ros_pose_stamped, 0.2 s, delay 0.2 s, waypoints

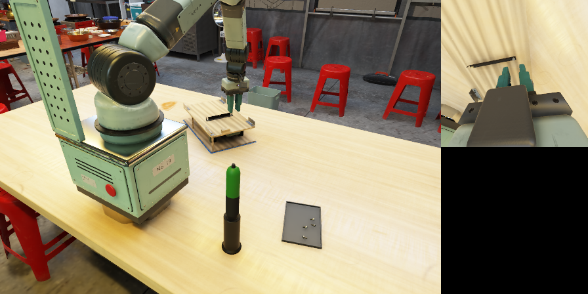R 507 -28 109, 5 7 -100, 84 -54 0, 22. Camera -430 -567 579, 72 46 -51, 54 -84 -1
pose: {position: {x: 0.5070, y: -0.0280, z: 0.1094}, orientation: {x: -0.878, y: -0.477, z: -0.039, w: 0.021}}
gripper: {position: 0.0222}

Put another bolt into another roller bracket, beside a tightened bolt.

pose: {position: {x: 0.4702, y: -0.0632, z: 0.1294}, orientation: {x: -0.920, y: -0.391, z: -0.032, w: 0.023}}
gripper: {position: 0.0220}
